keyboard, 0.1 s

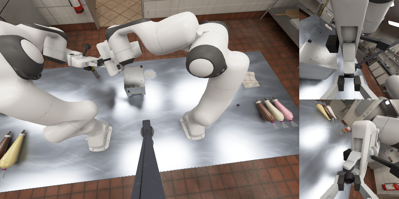R -315 566 491, -93 34 -11, -32 -67 67, 17. L -338 575 488, 96 8 -28, -16 -67 -73, 18. Camera 889, 0 92 39, 100 0 0

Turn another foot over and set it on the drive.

R> x6 L> z18
